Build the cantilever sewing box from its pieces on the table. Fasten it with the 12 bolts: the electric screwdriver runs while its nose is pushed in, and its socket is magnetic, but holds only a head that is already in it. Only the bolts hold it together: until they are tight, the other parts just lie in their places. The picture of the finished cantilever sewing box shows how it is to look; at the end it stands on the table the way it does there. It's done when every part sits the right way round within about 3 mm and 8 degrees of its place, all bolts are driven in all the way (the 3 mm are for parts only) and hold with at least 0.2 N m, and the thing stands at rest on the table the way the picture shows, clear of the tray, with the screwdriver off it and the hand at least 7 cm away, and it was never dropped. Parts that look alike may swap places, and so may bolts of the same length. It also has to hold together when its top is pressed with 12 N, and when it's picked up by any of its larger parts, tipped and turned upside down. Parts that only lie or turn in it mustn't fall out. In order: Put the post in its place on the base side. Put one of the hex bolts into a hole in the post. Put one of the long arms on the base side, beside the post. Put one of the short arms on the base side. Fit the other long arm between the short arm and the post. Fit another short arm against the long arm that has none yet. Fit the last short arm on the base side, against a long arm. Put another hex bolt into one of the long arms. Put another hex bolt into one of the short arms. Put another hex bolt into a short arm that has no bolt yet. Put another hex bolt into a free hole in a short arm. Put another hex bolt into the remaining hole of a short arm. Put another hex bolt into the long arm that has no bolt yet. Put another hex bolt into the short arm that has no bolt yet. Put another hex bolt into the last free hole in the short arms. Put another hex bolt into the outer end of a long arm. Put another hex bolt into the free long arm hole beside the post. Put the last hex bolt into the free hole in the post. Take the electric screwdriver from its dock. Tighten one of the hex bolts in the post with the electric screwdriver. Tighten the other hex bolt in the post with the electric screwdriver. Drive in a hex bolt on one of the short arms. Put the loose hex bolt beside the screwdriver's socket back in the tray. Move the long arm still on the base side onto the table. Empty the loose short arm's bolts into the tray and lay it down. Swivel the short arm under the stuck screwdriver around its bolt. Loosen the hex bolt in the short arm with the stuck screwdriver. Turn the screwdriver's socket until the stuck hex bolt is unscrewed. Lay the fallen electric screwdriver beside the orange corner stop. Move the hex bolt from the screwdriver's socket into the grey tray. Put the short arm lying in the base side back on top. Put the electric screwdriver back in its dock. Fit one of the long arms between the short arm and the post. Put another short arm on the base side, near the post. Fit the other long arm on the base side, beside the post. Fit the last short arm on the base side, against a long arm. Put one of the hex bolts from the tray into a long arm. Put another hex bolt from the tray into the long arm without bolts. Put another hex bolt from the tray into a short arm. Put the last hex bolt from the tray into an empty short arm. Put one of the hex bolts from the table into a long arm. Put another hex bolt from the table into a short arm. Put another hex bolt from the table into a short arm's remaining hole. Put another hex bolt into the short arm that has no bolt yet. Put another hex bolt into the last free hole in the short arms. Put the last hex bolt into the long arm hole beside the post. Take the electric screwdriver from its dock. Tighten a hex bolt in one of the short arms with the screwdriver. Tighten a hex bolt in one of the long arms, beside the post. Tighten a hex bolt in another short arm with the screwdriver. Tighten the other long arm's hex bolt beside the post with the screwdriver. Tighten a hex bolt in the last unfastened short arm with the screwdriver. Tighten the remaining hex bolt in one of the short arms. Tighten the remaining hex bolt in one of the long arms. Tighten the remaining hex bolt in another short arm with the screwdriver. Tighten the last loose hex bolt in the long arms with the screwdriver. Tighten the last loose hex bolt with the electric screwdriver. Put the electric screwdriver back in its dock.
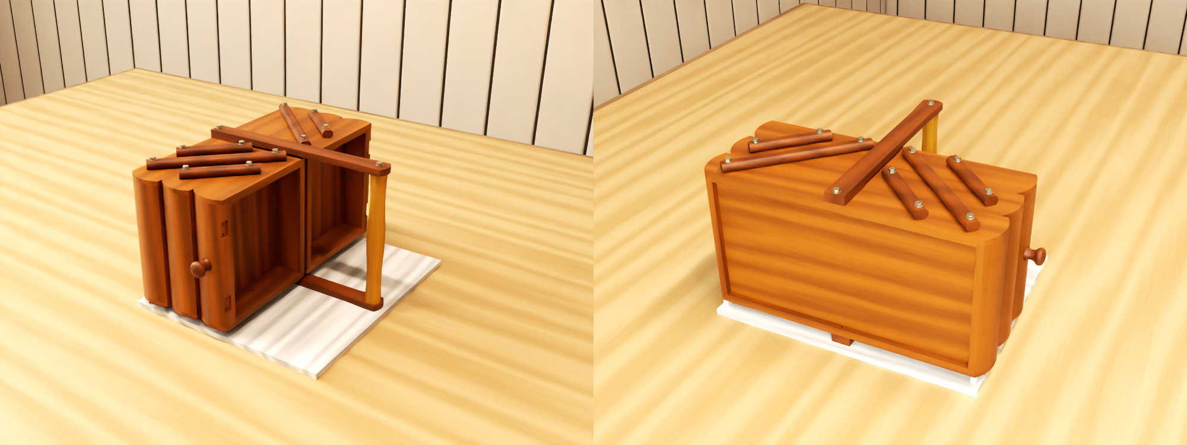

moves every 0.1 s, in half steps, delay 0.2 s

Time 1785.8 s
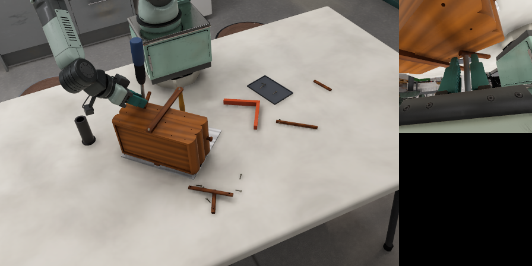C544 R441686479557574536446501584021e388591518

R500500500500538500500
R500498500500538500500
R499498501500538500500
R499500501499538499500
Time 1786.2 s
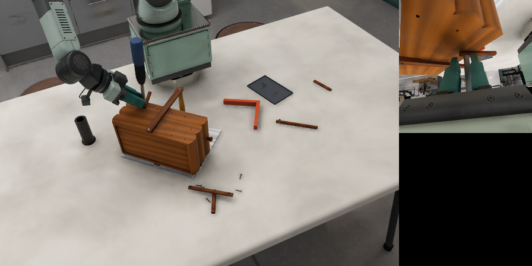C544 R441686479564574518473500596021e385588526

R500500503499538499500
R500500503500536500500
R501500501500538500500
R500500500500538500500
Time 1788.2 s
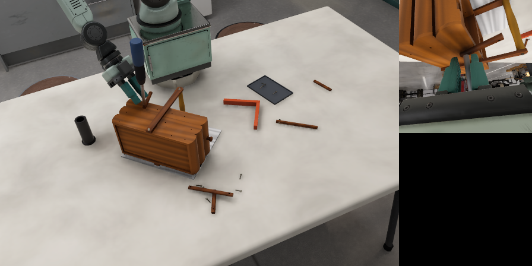C544 R441686480553574459561500579021e379581549

hold
hold
hold
hold
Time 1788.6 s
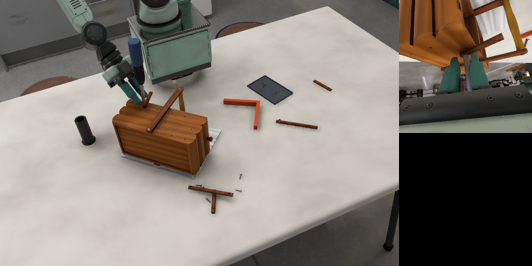C544 R441686480553574459561500579021e379581549

hold
hold
hold
hold
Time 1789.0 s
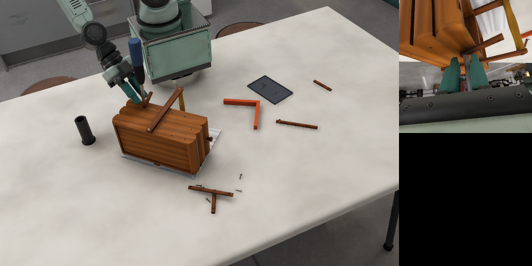C544 R441686480553574459561500579021e379581549

hold
hold
hold
hold
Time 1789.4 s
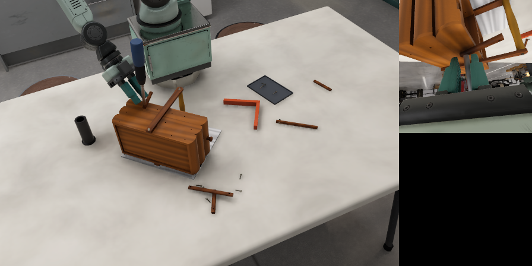C544 R441686480553574459561500579021e379581549

hold
hold
hold
hold
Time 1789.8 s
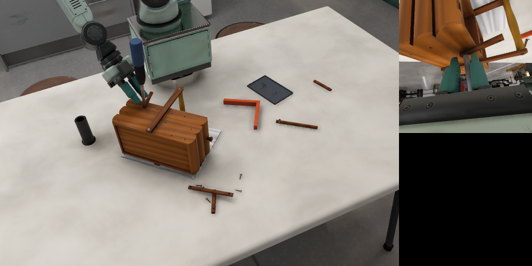C544 R441686480553574459561500579021e379581549

R503500503
hold
hold
hold
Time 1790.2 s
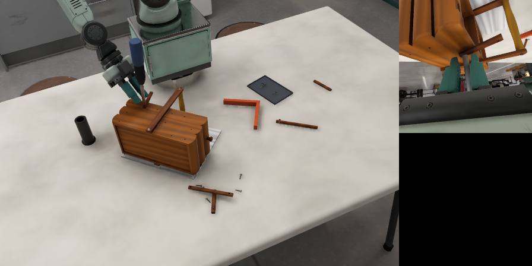C544 R441686480553574459561500579021e379581549

hold
hold
hold
hold
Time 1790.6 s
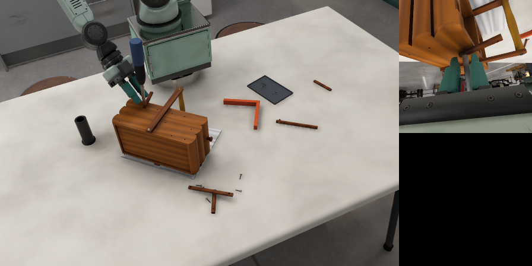C544 R441686480553574459561500579021e379581549

R501500499500498500479
hold
R500500500
hold
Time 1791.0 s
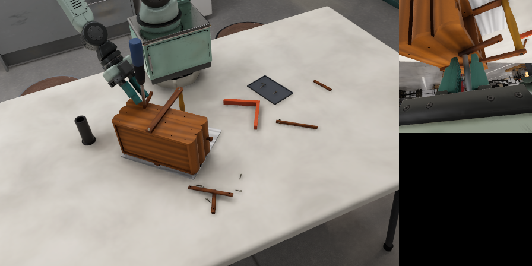C544 R441686480553574460560500580019e379581549

hold
hold
R501500499499498499500
R501500499499484499500
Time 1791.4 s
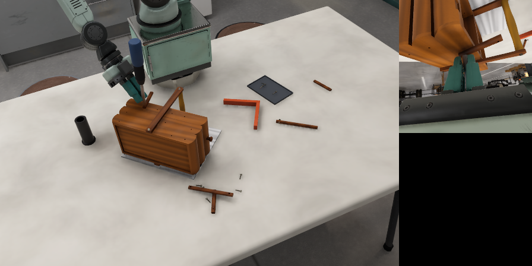C544 R441686480553575460560500580010e379581549

R500500497500470500500
R502500496500464500500
R502500496499462499500
R503500497499462499500
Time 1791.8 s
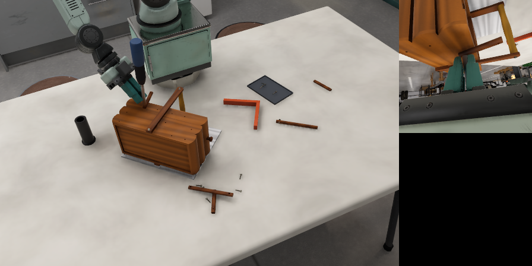C544 R441685480560575471544500590010e380581545

R503500497500462500500
R503500497500462500500
R503500497499462499500
R503500497499462499500
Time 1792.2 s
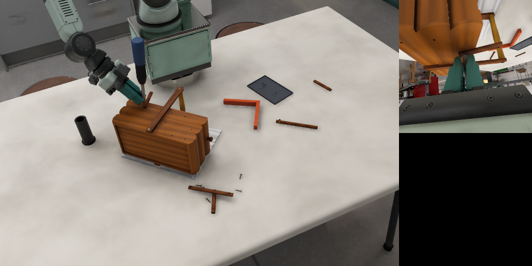C544 R441685480566575489517500599010e382583539

R503500497499462499500
R503500497500462500500
R503500497499462499500
R503500497499462499500
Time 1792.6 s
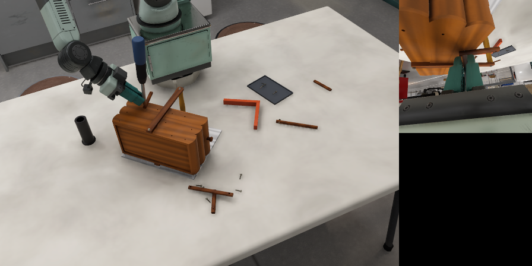C544 R441685479566575508488500599010e383586531

R503500497500462500500
R504502499500464500500
R503502500500462497500
R503502500500462497500
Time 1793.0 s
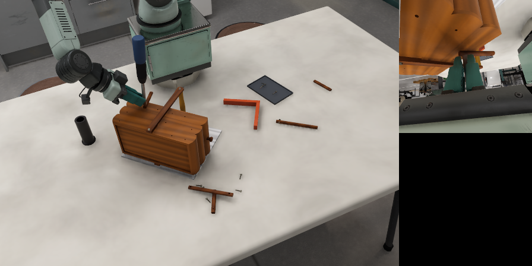C544 R441685479561575527460500592010e385590523

R504502499500462500500
R506502500500462500500
R504502502501462499500
R504500502501464499500
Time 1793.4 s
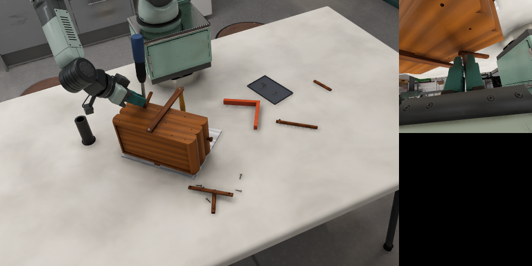C544 R441685479551574543435500576010e389593515

R504500502500462500500
R504502502499462499500
R504502502500464497500
R503502503501462499500
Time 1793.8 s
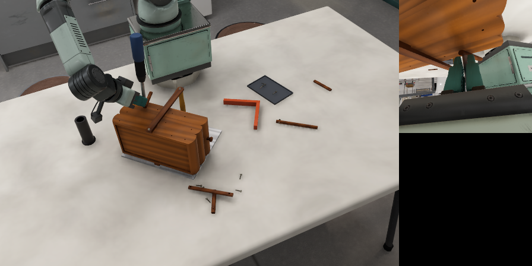C544 R442685478537574556416500555010e394596508

R504502502500462500500
R503502503500462500500
R503502503500466500500
R503502503503478500500
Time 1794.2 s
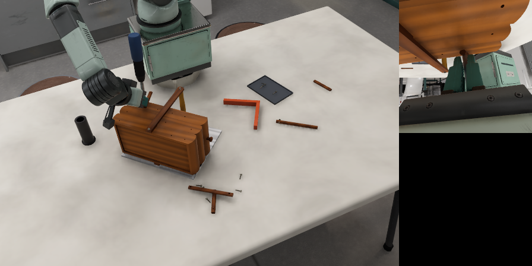C544 R442685478520575564404501529010e400598503

R500502503501492499515
R500502503501500499511
hold
hold
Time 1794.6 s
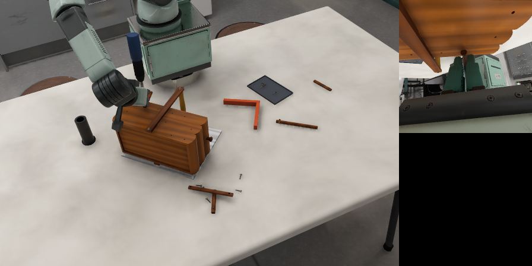C544 R442685478513574566402501519011e402598501

R501500501500502500500
R499500501500516500500
R497498500500530500500
R497498500500536500500
